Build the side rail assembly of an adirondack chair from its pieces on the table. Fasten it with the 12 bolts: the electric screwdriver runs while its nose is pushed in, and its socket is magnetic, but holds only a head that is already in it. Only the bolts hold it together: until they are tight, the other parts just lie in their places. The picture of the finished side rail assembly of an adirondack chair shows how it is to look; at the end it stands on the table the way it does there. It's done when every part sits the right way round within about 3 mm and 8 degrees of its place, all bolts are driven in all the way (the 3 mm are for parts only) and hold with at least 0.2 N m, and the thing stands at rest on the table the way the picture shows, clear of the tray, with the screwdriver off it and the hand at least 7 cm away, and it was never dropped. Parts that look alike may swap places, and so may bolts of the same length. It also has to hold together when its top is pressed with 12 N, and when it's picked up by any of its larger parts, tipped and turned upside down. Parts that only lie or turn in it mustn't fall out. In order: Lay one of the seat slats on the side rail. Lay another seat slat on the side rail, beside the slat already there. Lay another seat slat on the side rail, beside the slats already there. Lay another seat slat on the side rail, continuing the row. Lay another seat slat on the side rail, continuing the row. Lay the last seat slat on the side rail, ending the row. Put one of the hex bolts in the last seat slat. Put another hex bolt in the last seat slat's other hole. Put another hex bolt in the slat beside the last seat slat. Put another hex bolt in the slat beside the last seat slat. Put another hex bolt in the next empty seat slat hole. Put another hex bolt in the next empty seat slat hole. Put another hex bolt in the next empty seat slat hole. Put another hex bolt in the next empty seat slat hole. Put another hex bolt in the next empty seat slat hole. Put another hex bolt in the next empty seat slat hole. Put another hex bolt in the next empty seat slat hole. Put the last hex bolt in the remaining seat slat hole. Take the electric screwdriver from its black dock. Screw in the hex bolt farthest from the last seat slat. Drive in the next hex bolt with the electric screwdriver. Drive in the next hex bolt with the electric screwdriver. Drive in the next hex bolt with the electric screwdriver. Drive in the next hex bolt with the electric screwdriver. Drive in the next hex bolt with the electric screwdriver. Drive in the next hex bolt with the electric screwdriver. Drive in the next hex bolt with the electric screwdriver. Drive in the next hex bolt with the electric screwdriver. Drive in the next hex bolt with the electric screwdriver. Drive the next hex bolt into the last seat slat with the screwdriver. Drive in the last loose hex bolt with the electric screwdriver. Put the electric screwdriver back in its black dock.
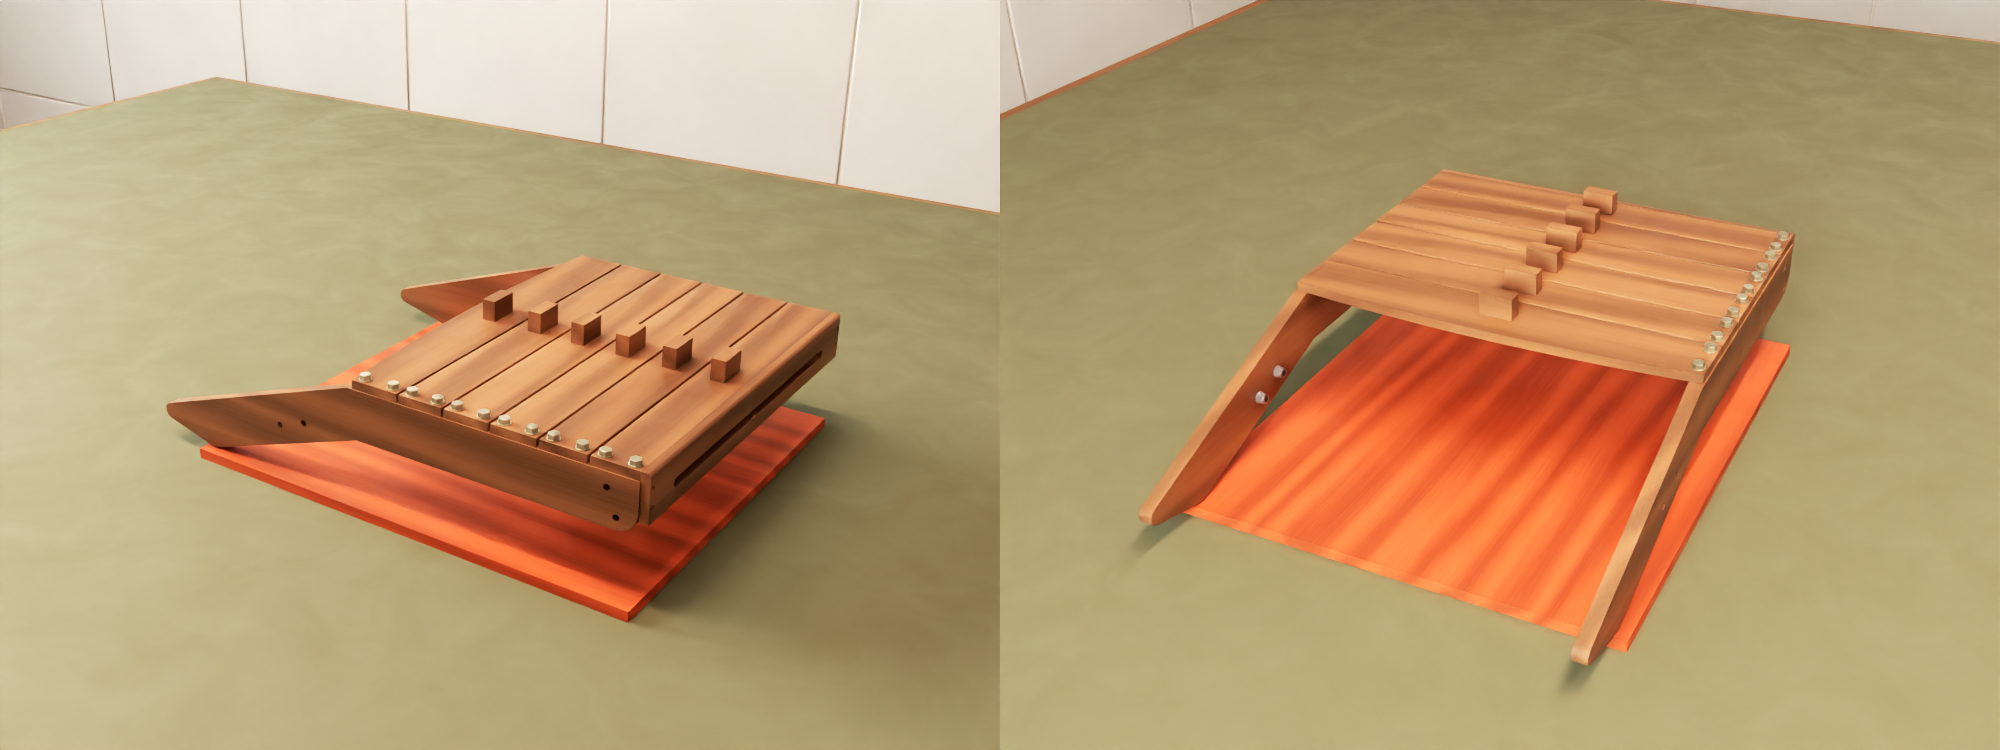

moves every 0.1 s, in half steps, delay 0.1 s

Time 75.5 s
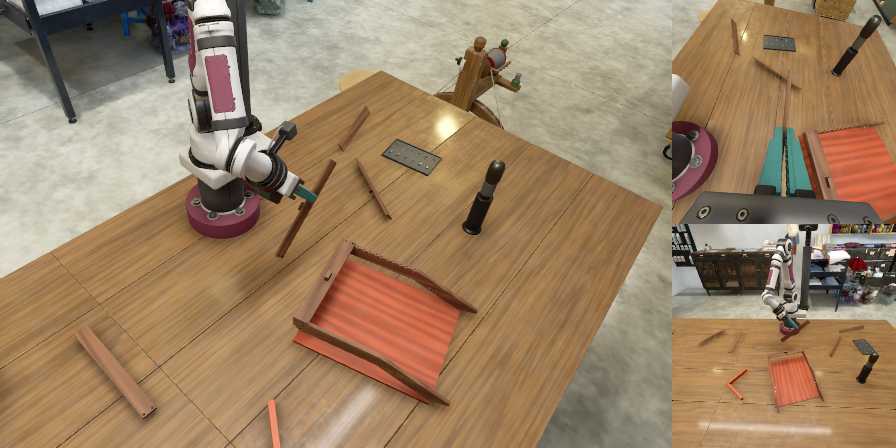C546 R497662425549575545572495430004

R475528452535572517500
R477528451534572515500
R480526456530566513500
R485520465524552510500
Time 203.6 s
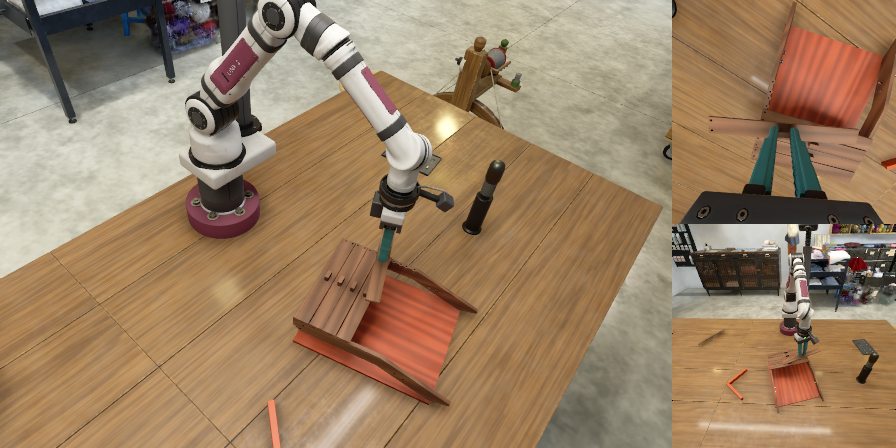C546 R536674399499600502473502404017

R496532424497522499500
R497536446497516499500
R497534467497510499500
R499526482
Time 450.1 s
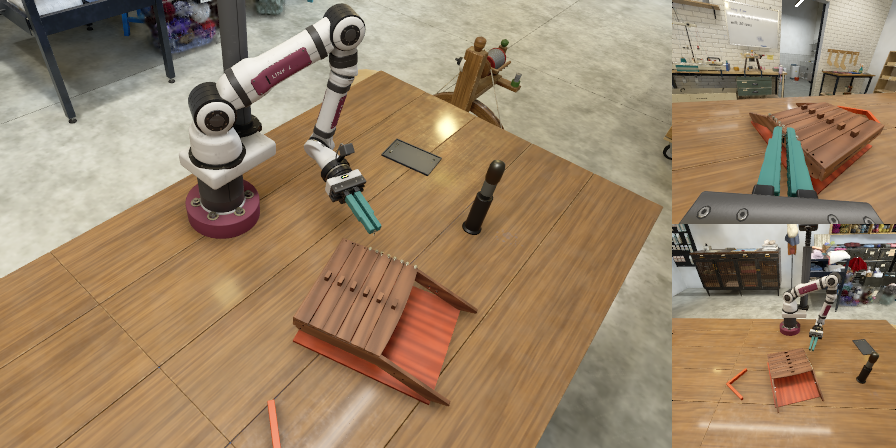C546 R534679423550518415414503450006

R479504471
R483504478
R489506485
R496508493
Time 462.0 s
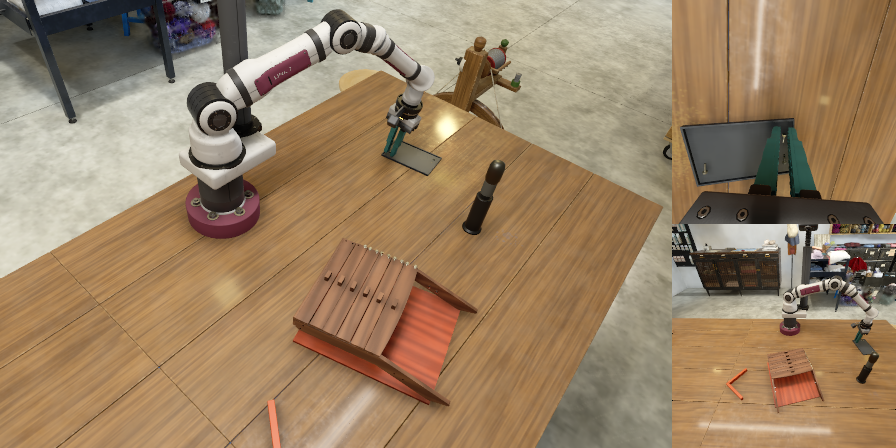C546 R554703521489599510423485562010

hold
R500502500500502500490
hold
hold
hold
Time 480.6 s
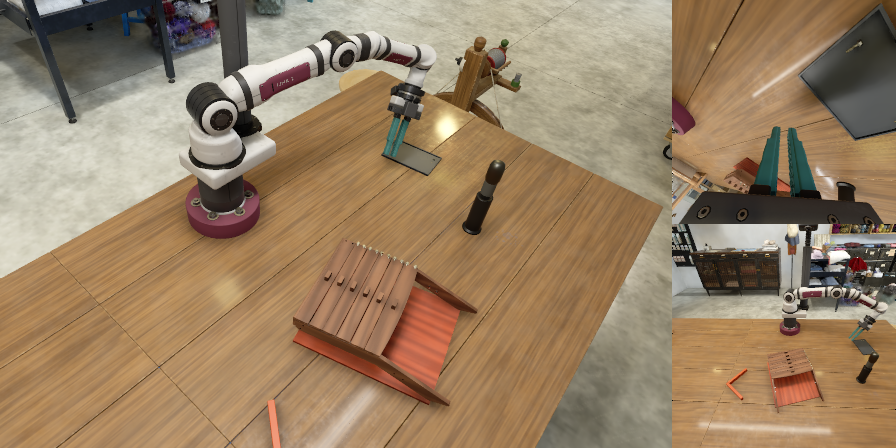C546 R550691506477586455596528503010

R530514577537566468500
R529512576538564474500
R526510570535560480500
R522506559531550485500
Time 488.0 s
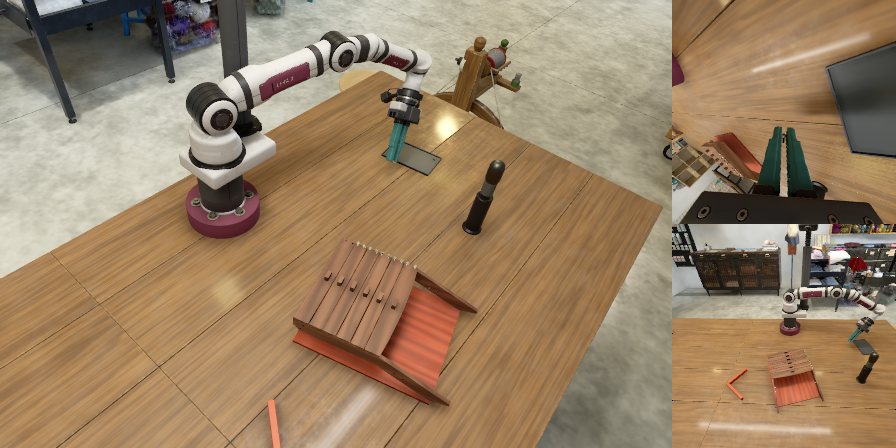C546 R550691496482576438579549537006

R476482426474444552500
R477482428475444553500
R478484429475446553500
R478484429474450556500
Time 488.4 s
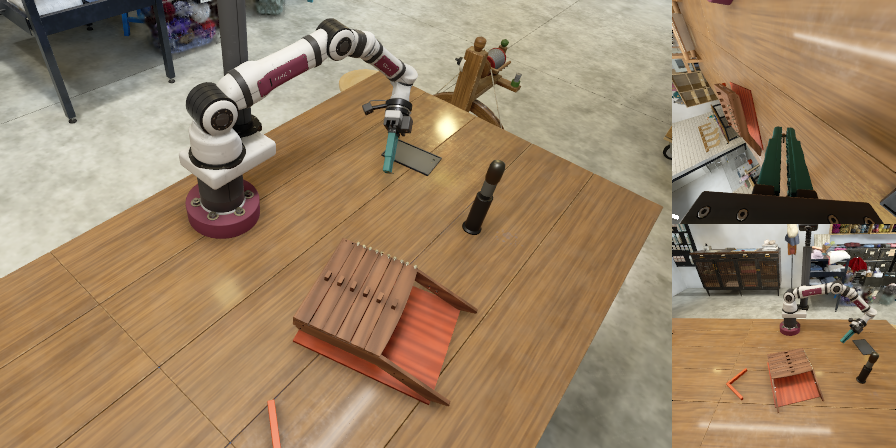C546 R546687480488558419535578551006

R479482427473452559500
R480482428474452560500
R479484431477454561500
R478484432475456562500
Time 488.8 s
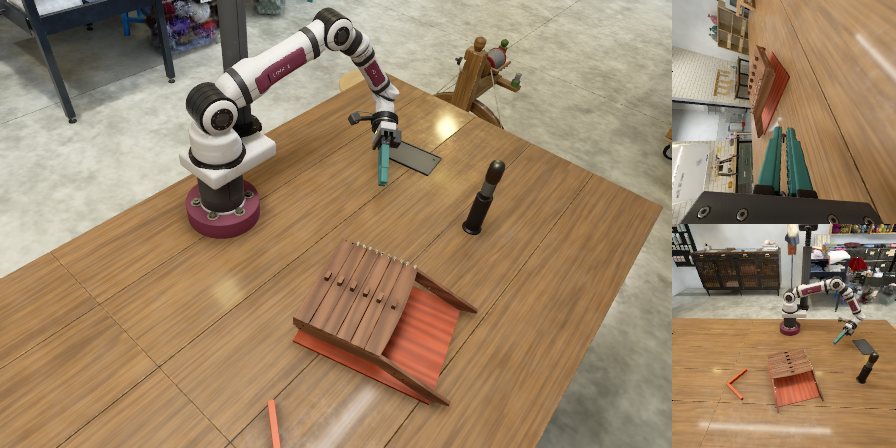C546 R542684467498542409488590542006

R477484430475458562500
R477484430475460562500
R478484432474460563500
R479484431472460564500
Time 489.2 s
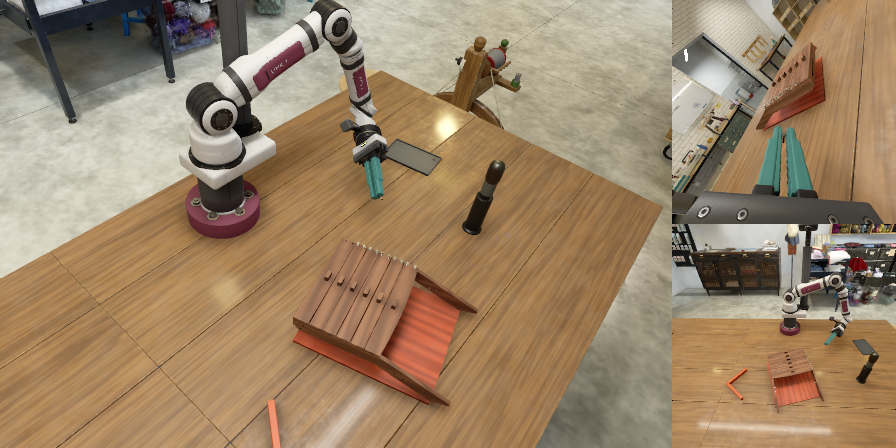C546 R537681450516527405434574510006

R479486431472462564500
R481488435473464561500
R482490439475468558500
R485494449478474547500
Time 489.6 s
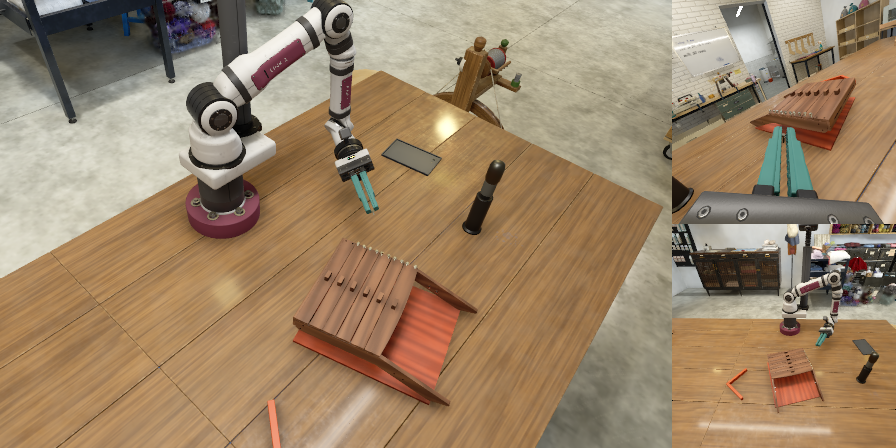C546 R533679436533519408409534475006

R489500460484478537500
R493504476490486522500
R496504489495494512500
R498504497
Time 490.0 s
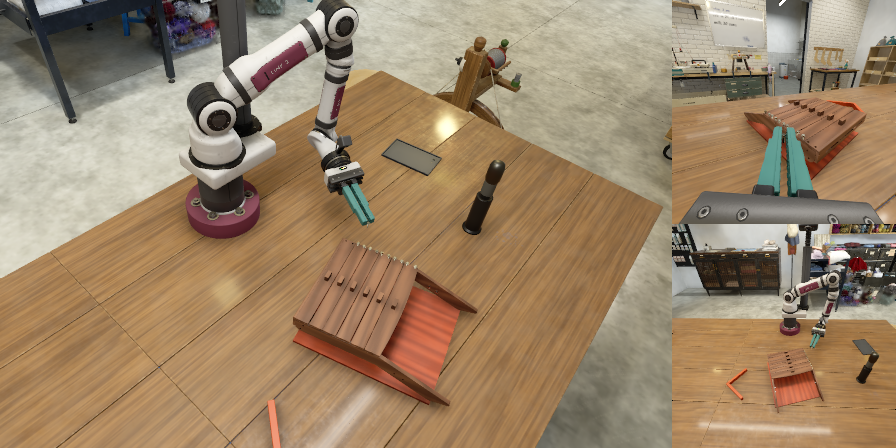C546 R531678427542519411409505458006

hold
hold
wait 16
R499500498
R495500496
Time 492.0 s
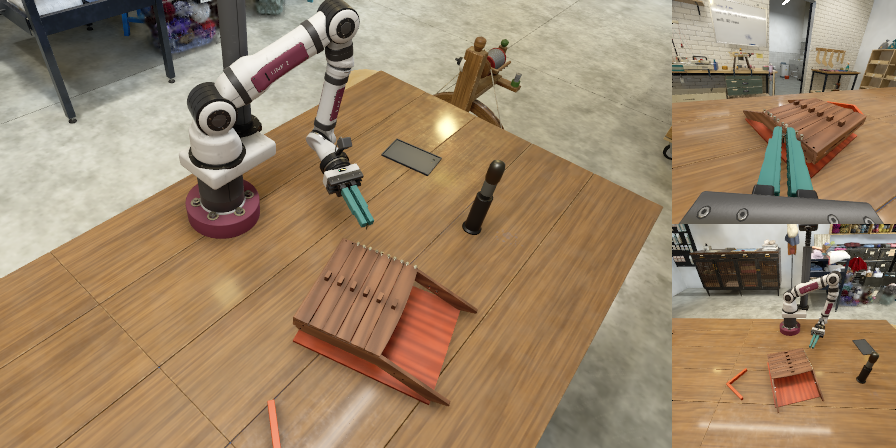C546 R530679427542519412410503457006

R491498492
R486500483
R480500477
R476502474
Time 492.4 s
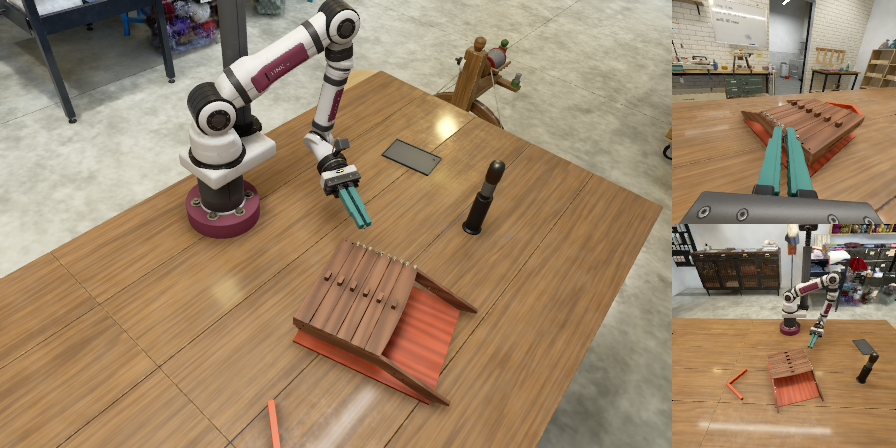C546 R528679425543519412410503457006

R476502474
R481504479
R488506486
R494508494
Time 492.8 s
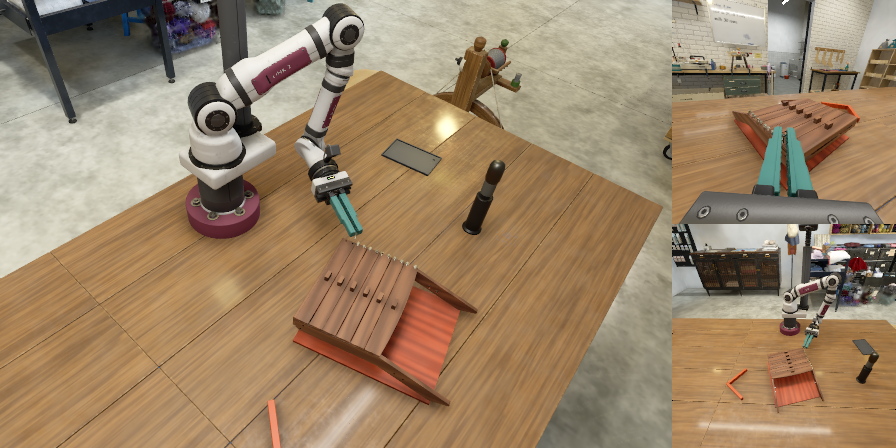C546 R524679420543519412410503457006

R499510498
R500510500
R500508500
R500506500500500500500
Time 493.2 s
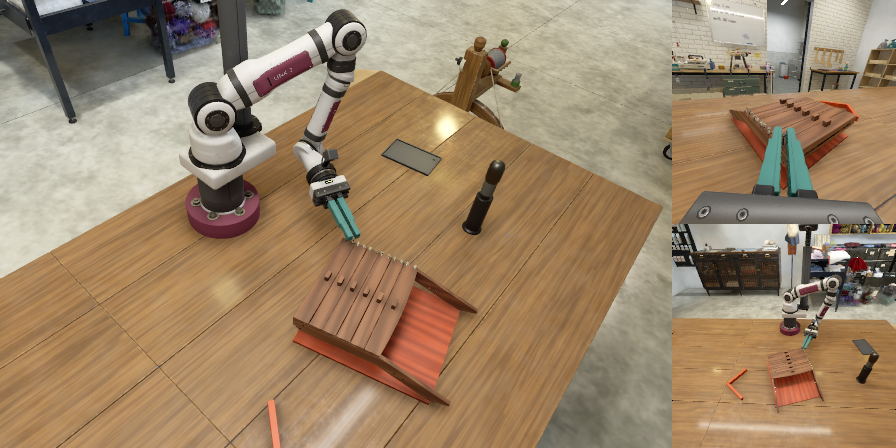C546 R523681419542519411410503457006

R500504500
hold
R500502500
hold
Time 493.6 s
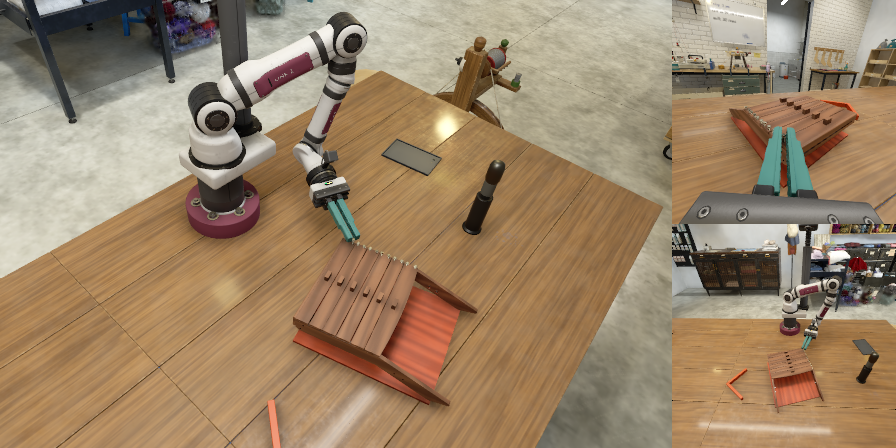C546 R523682419542519411410503457006

hold
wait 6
R501502502
hold
R500504500
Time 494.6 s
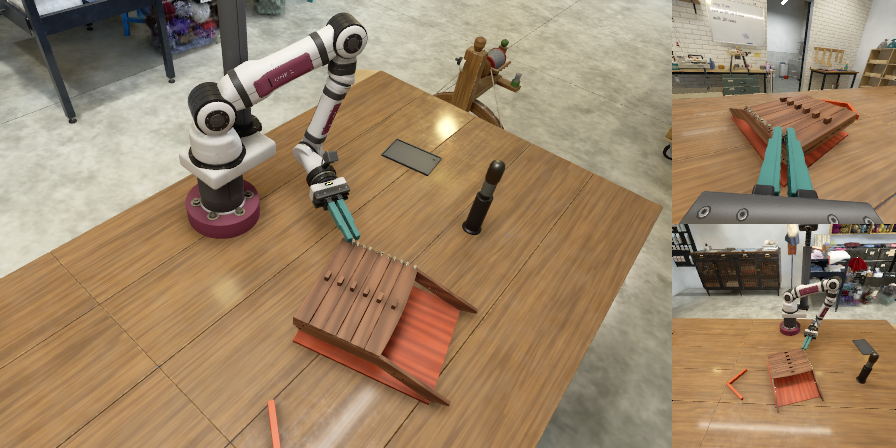C546 R523683419542519411410503457006

R500504500
R500504500
R500504500
R500504500
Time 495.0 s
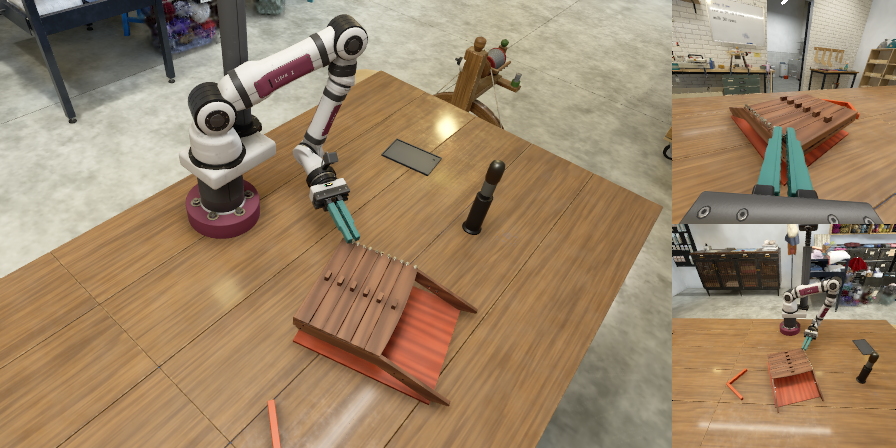C546 R523684419542519411410503457006

hold
hold
hold
hold
hold
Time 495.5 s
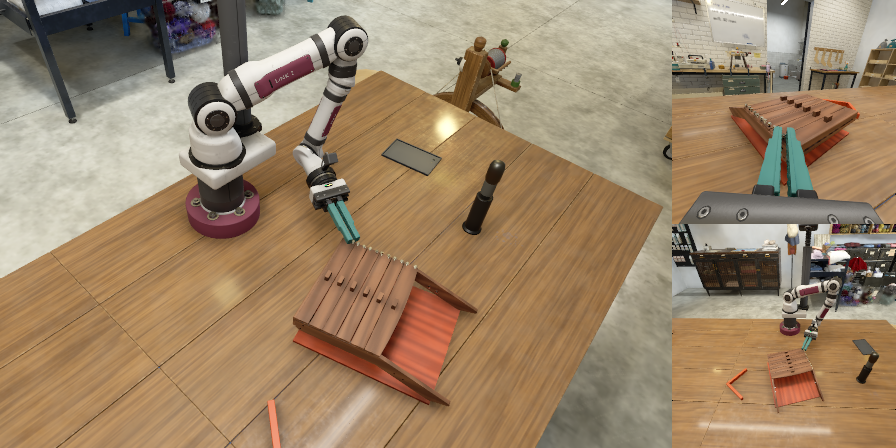C546 R523684419542519411410503457006

hold
R500502500500500500514
R500502500500500500504
hold
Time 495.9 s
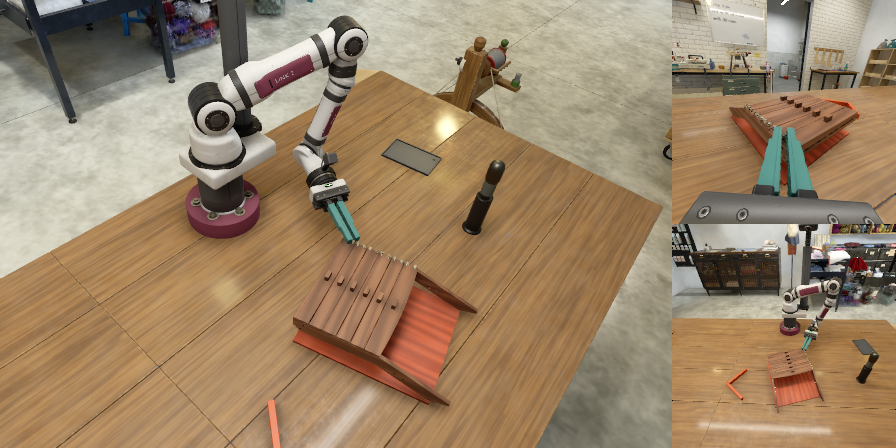C546 R523684419542518411410503457006

hold
hold
hold
hold
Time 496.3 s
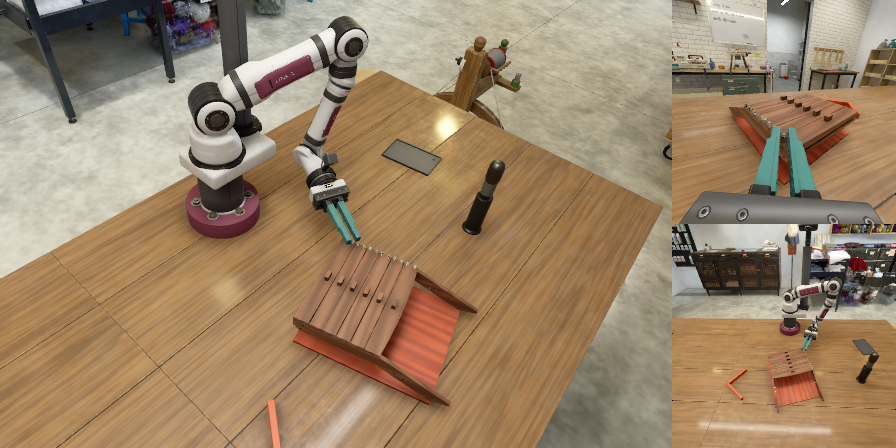C546 R523684419542519411410503457010

hold
hold
hold
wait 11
R499498503
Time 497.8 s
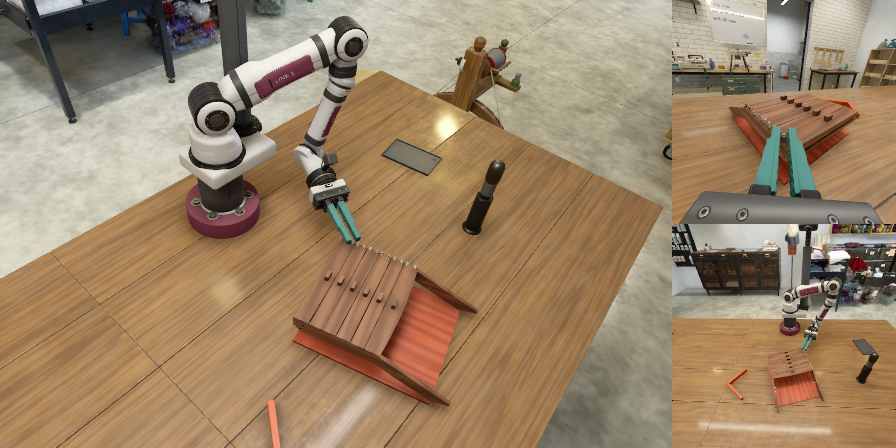C546 R523684419542519411410503457010

R497494506
R496490514501502497500
R498486522504506491500
R506486531509512479500
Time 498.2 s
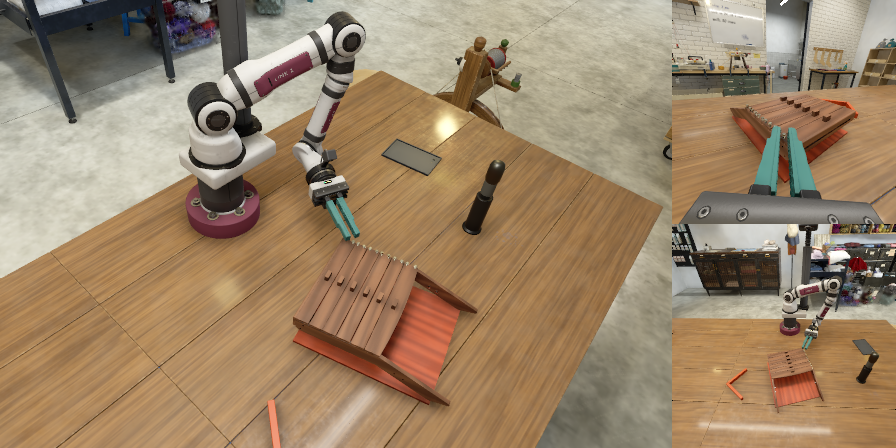C546 R522682421542518411409505458010

R515490542515518466500
R525496552519526452500
R534504559524532441500
R538510559527536434500
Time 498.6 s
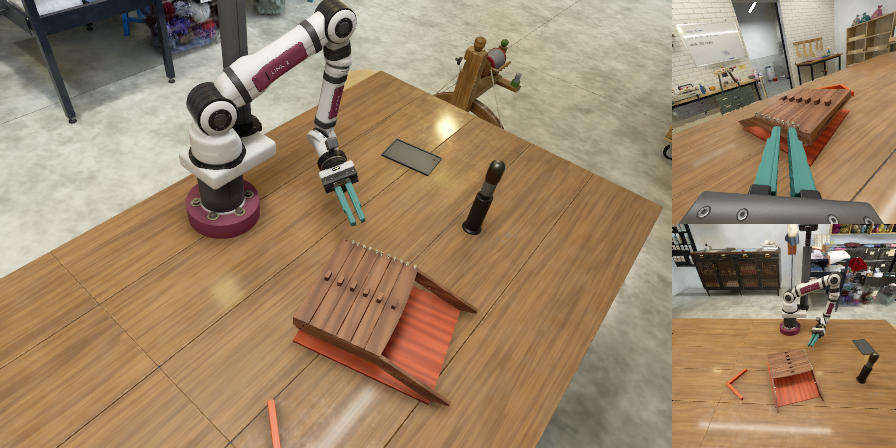C546 R527681431532519407410536476010

R540512558527536434500
R540512558526538432500
R541512560526538432500
R541512560526538432500
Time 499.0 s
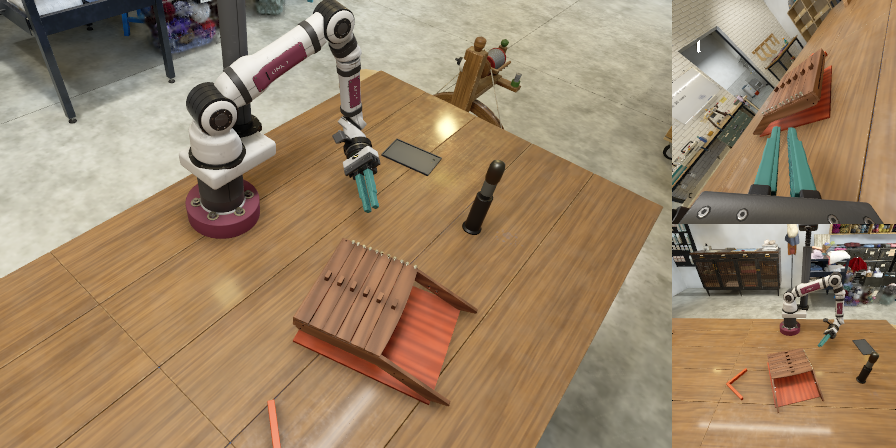C546 R535683444516525405437577510010

R541512560525540435500
R540512558525542435500
R541510557525542435500
R542510559525544435500
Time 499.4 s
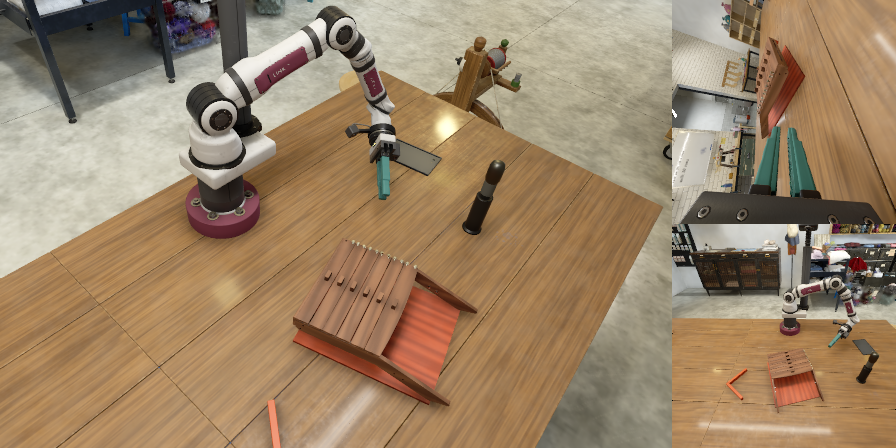C546 R542684455503536407480592535010

R542512559525546438500
R542512559526546440500
R541512557526548440500
R541512557527550441500
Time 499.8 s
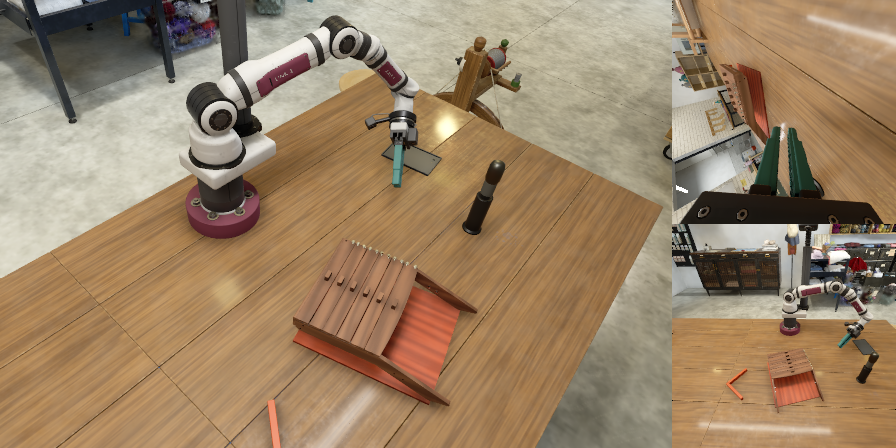C546 R552687470493556418543576548010

R542512559527552443500
R542512561528554445500
R542512561529556447500
R543512560531558450500
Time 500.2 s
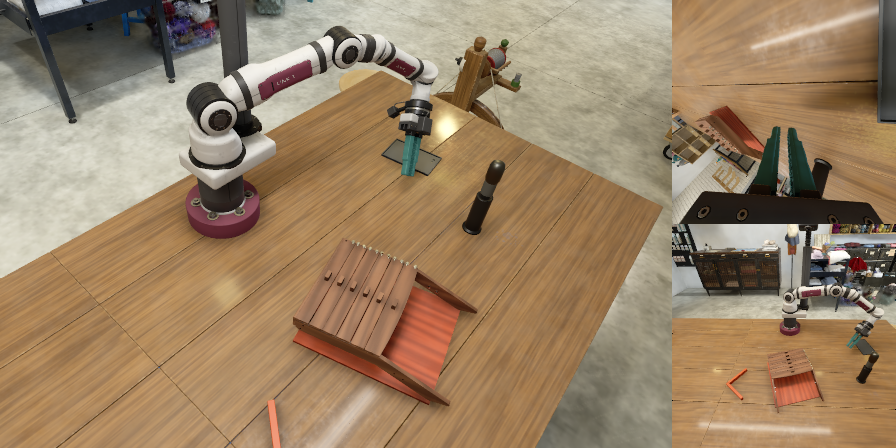C546 R560689483490575434585541534010

R543512560532558452500
R543514560534560455500
R546512561536560459500
R547512563537562460500
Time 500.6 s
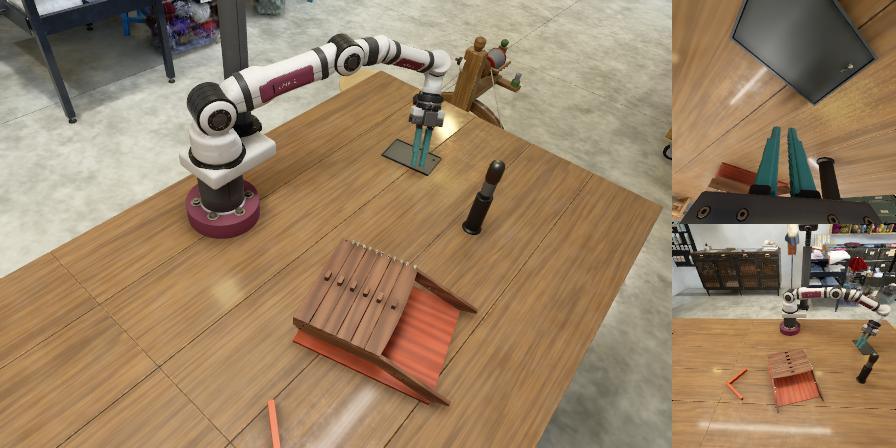C546 R569692496495591458600504496010

R547514563541562463500
R544514558541560467500
R539510552538552474500
R531508542530540481500
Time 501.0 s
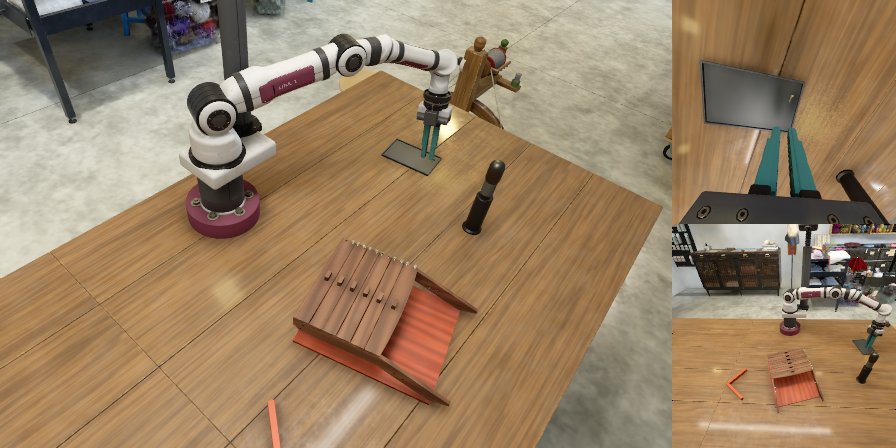C546 R576695508504598482589488457010

R522506527522528485500
R514504513514516492500
hold
R502502499502502499500
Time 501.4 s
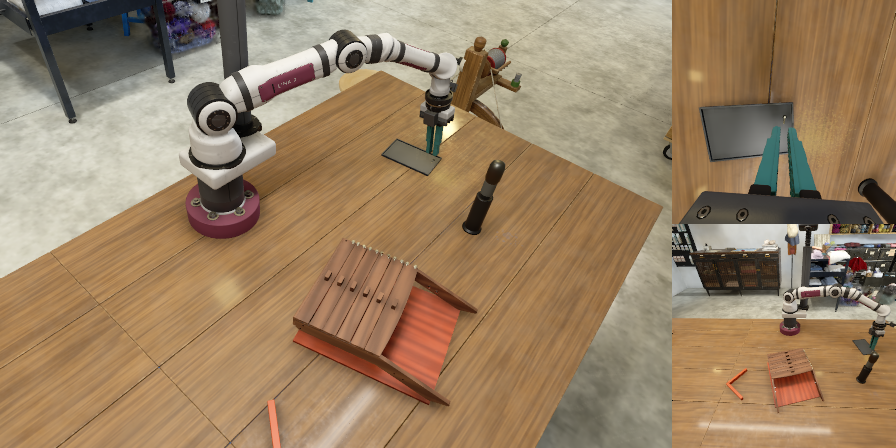C546 R581696515512599497576489436010

hold
hold
hold
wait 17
R502502503
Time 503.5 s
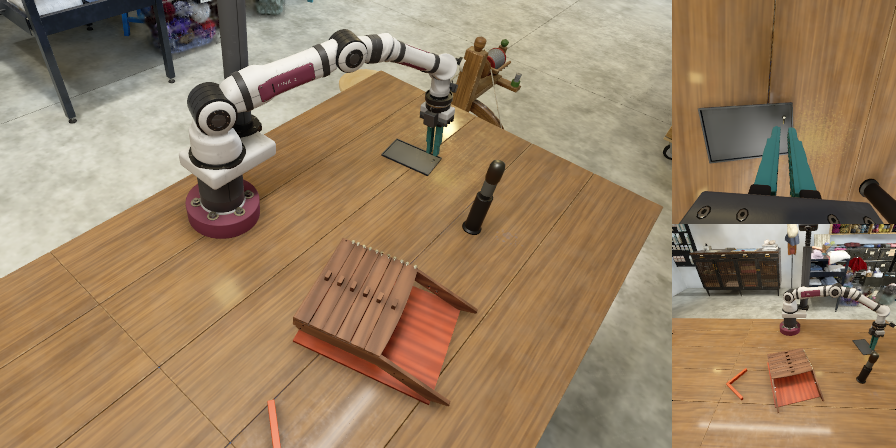C546 R581696515513599497576489436010

R506508506500502500500
R512516509500504500500
R517524513500504500500
R517528513500504500500
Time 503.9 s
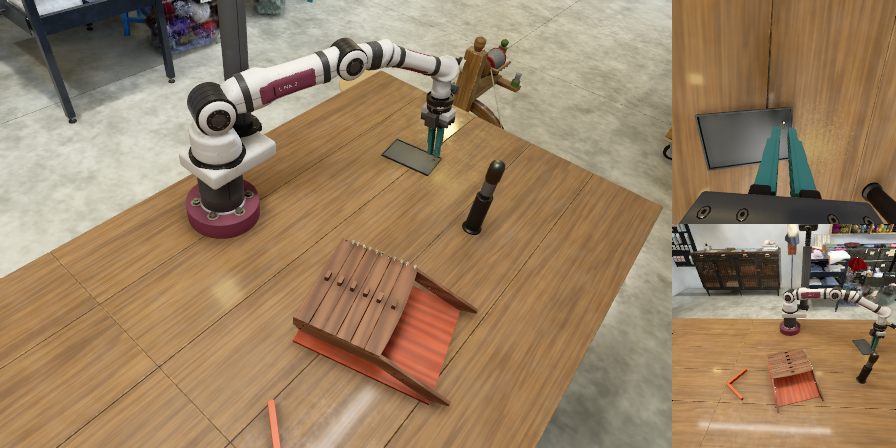C546 R583698517512599497574489434010

R511526507
R505520504
R504512502
R503506501
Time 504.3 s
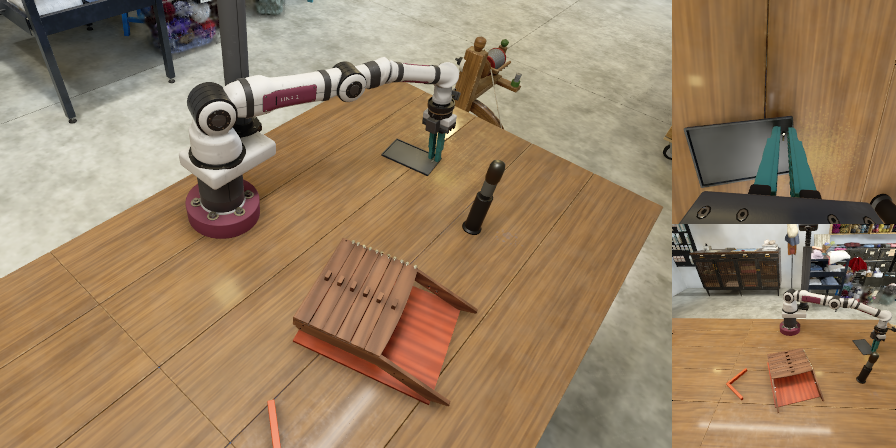C546 R585703518512599497573489433010

hold
hold
R500502500499500498490
hold
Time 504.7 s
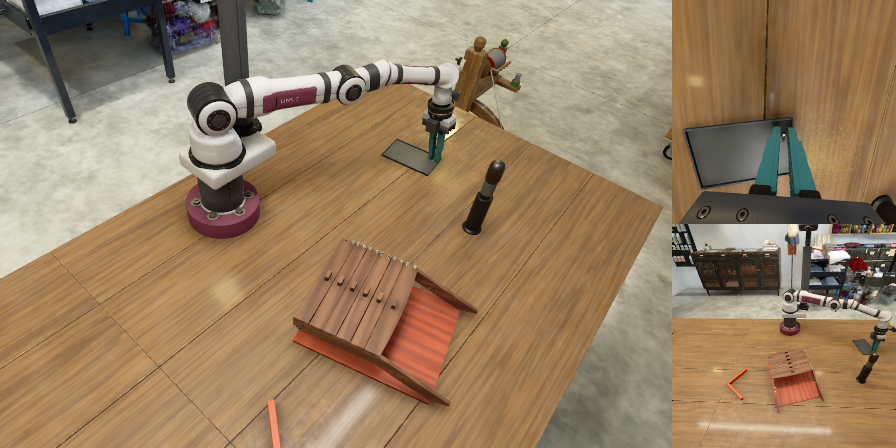C546 R585703518512599497573489433010

hold
hold
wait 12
R500498500
R498492497498498501500
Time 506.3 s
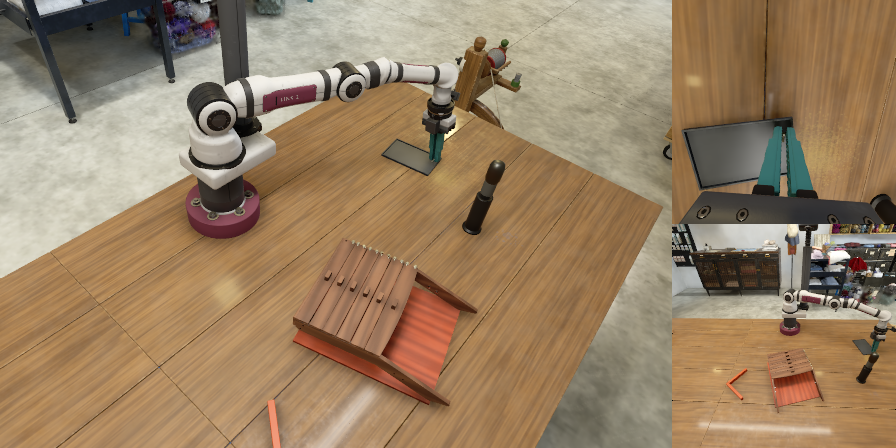C546 R585703518513599496573488433006

R490484483491488505500
R479480466483478510500
R463482447473464518500
R451488429465452524500
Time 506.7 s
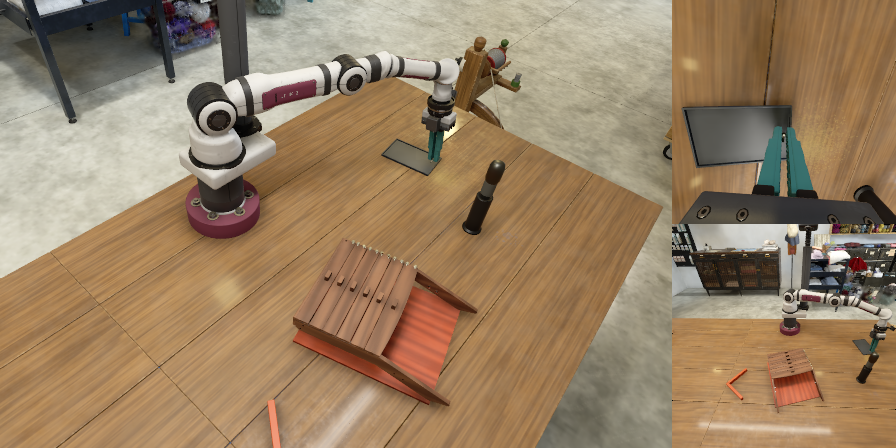C546 R582700513509599489581486444006

R443494415459444530500
R437498409457438534500
R437500409460438539500
R438500411460438543500
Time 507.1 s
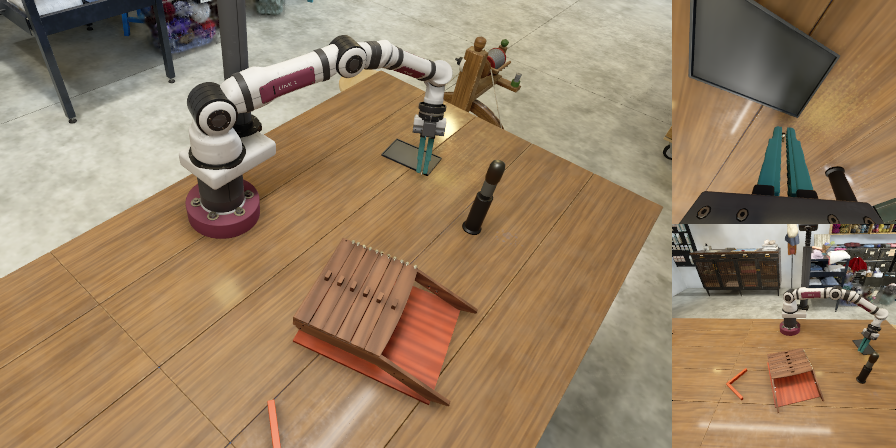C546 R570699495499593463599496486006

R439500413462440547500
R441496416465440548500
R444494417466442549500
R448490421466444554500
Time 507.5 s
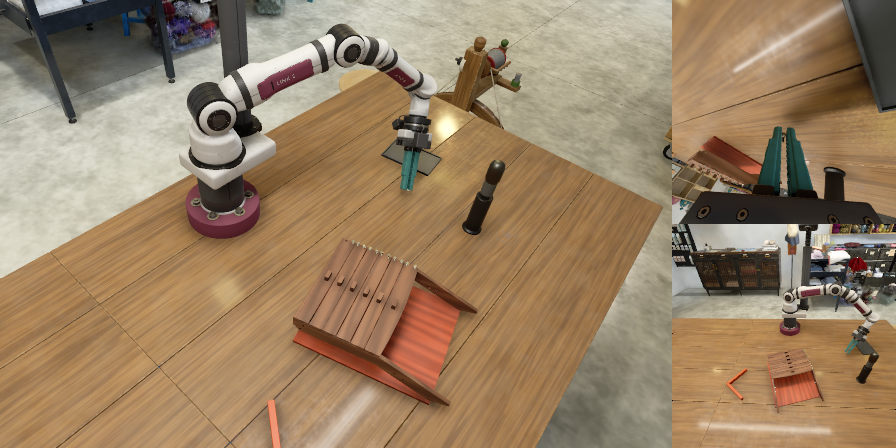C546 R558699477493579438591530528006

R450486425468446557500
R455484429470448556500
R456482431471450558500
R458478434470450561500
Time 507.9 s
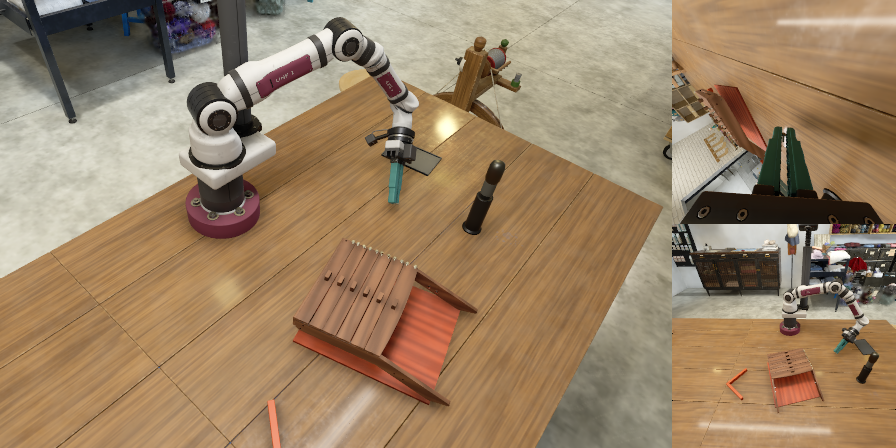C546 R549696461494559420554569547006

R461476439471452562500
R463474443472454564500
R467472445471456567500
R469472449471458567500
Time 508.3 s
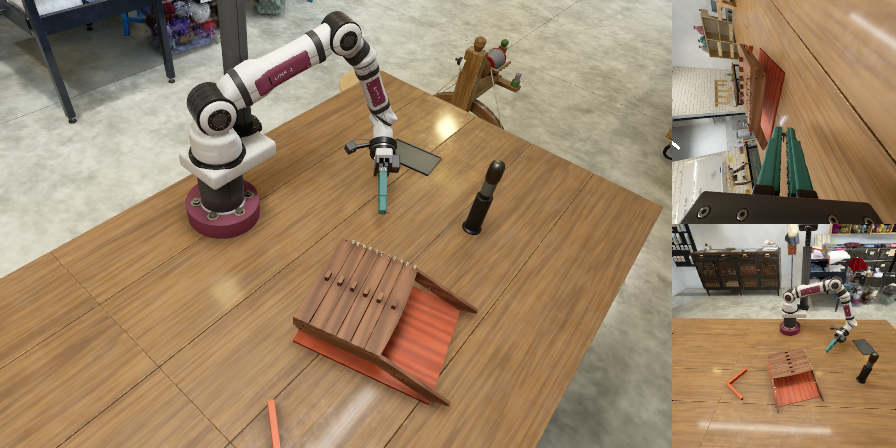C546 R542691449500543410506590543006

R471472452471460567500
R472472458471462567500
R474472462469462568500
R476472465470464570500
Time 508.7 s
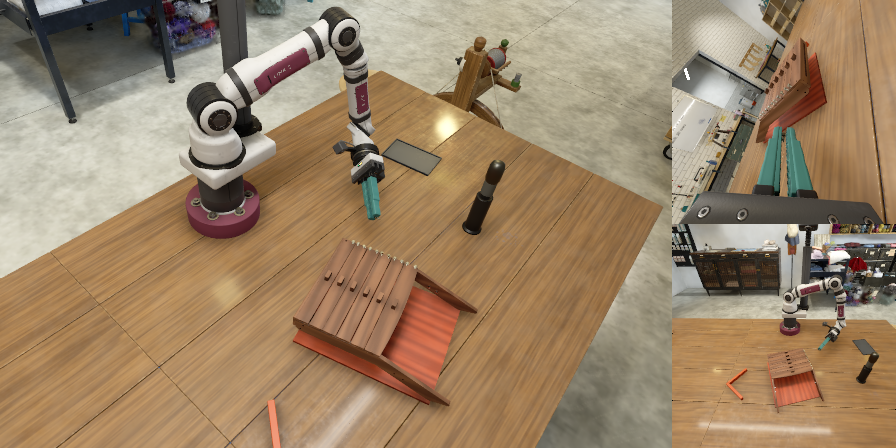C546 R535685438514525404446583513006

R478474469470466570500
R479476471469466568500
R479478475469466568500
R479480480470470565500
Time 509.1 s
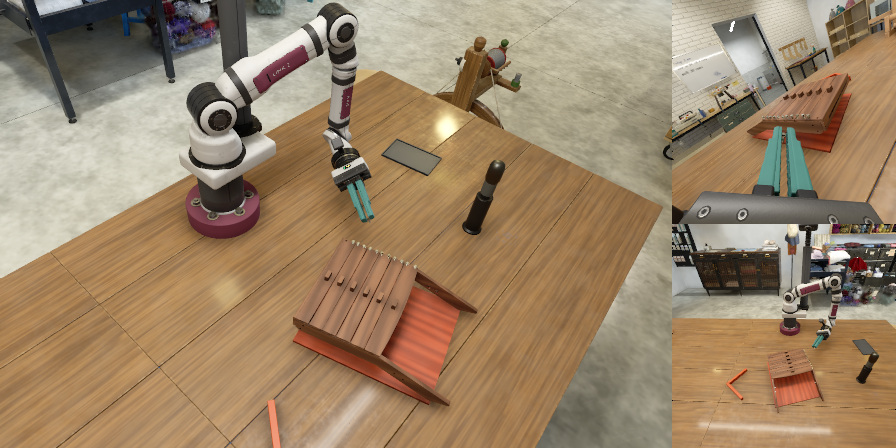C546 R530680432530515406413544479006

R484488484475476553500
R487498489482480540500
R492504493487488526500
R495506496494496513500
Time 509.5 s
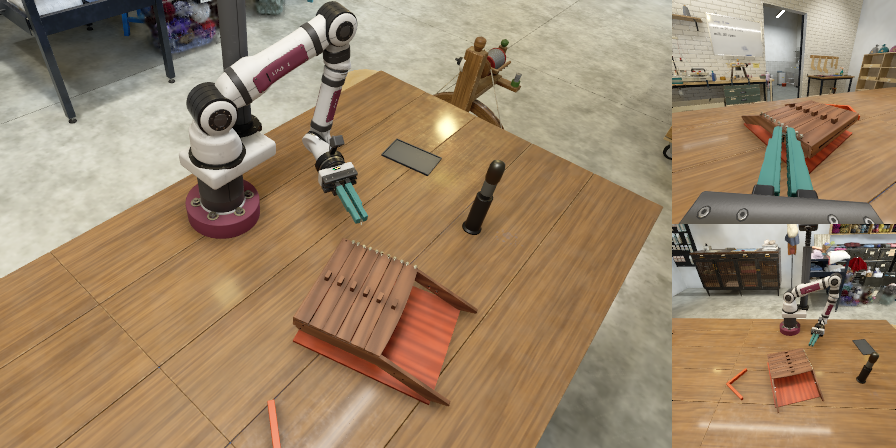C546 R527679429542513410409505458006

hold
hold
R500500500500498500500
hold
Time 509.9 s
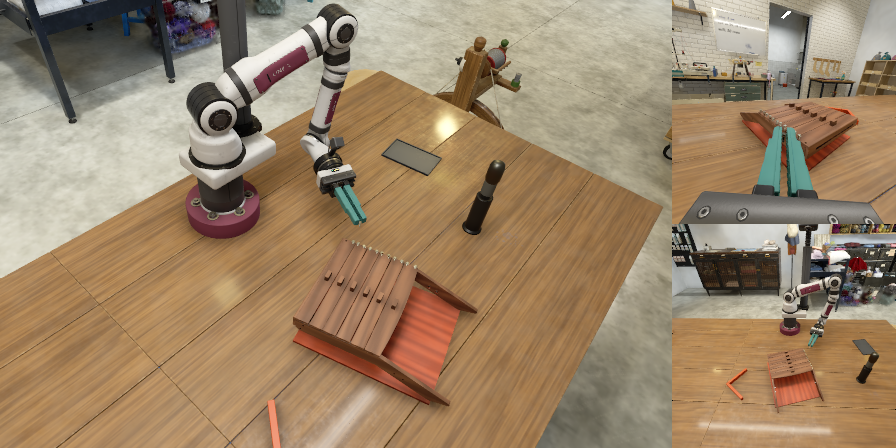C546 R527679429542512410409501458006

R500500500500500500500
hold
hold
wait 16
R498500497
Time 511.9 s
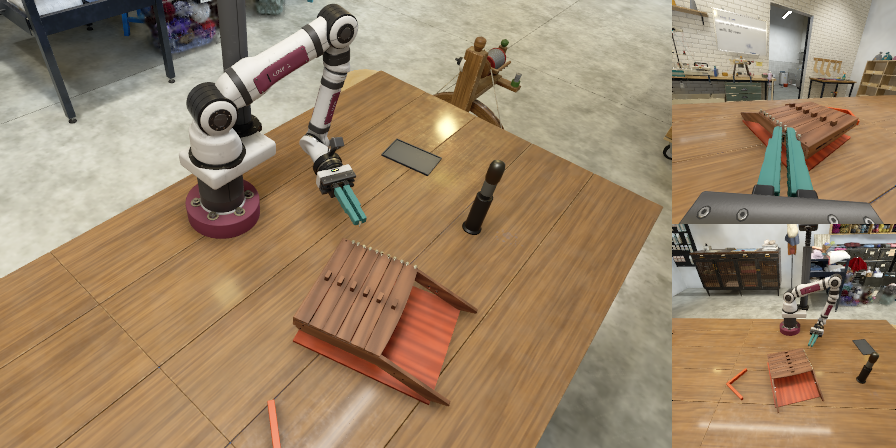C546 R526679429543512410410501457006

R493500492
R487500485
R477500476
R473500472
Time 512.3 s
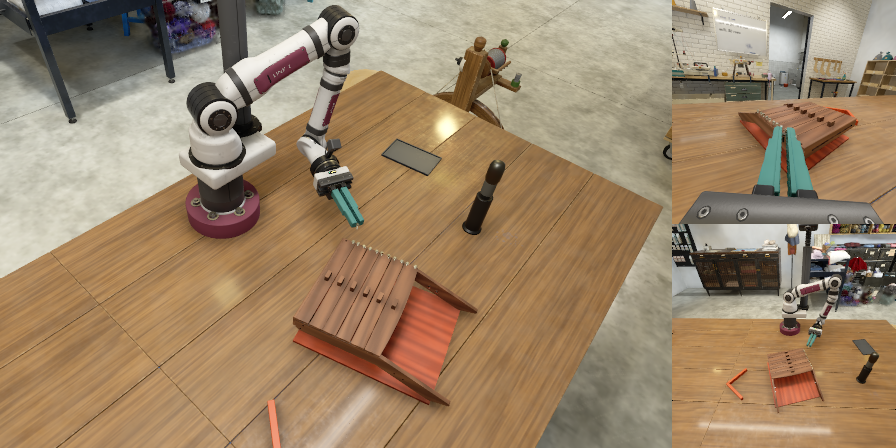C546 R524679426543512410410501457006

R475502473
R481506479
R489508488
R495510496
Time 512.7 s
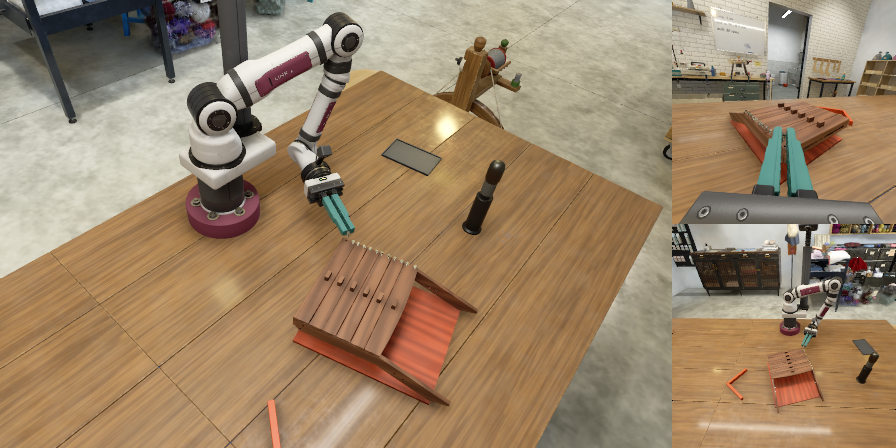C546 R520680421543512410410501457006

R500510500
R500508500
R500506500
R500506500
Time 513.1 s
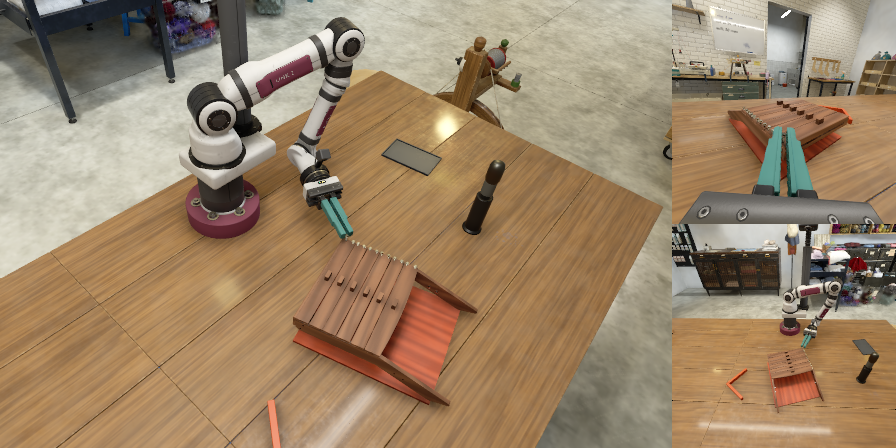C546 R519682421542512410410501457006

hold
R500504500
R500502500
hold
